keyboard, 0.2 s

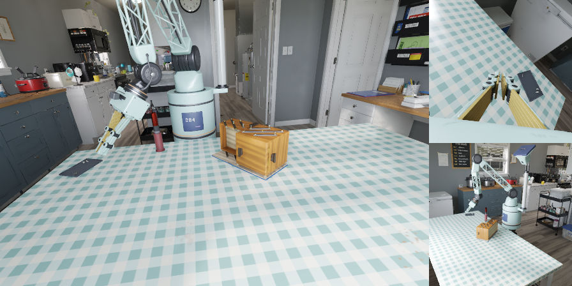R -449 299 709, -56 76 -34, -71 -22 67, 6. Base. Camera 430, -2 39 92, 100 6 0

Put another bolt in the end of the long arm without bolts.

> d45 r11 s8 i4 q3 l2 x1
